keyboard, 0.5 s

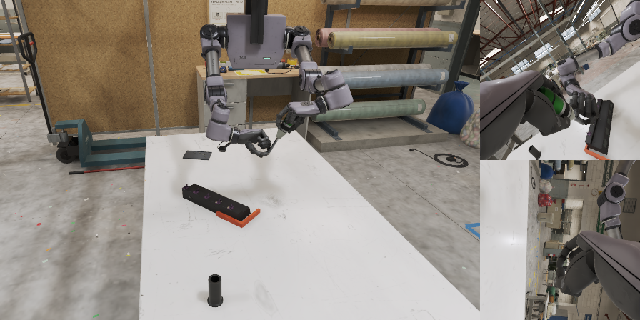R 122 560 1162, 70 51 -50, 67 -23 70, 0, tips 15 40 109, 21 51 110, 5 44 66, -12 41 59, -27 39 54. L 174 446 1162, -48 88 4, 88 47 8, 29, tips 15 -24 124, 22 -68 125, 5 -68 126, -12 -43 56, -28 -40 51. Base. Camera 831, 1 45 89, 100 -2 0

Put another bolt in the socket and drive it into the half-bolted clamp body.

R> thumb 0 1 -1 index -1 -1 -1 middle 0 1 -3 ring 0 1 -2 little 0 1 -1 L> a1 f2 w1 i5 q9 x15
